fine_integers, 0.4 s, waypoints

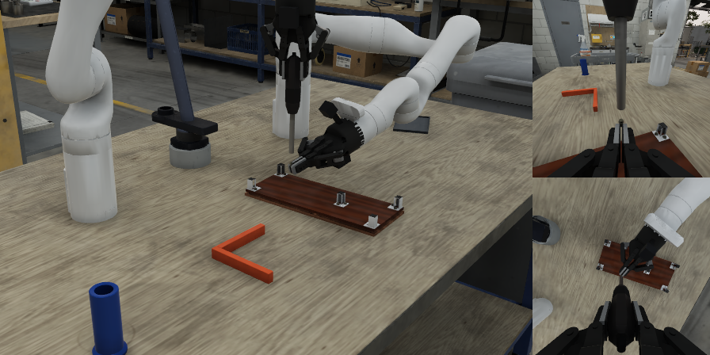R 335 -37 291, -1 1 -100, 93 36 0, 28. L 340 -14 84, -25 -92 -29, -97 26 0, 2. Camera 1074 -1027 571, -58 72 -38, 77 63 1
33487,-3661,29098,-17648,-25830,-81,2807,34037,-1389,8384,11966,-15608,8868,163

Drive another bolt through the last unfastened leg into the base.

33856,-3638,28932,-17688,-25874,-115,0,34456,-1386,8726,11769,-15384,9015,0
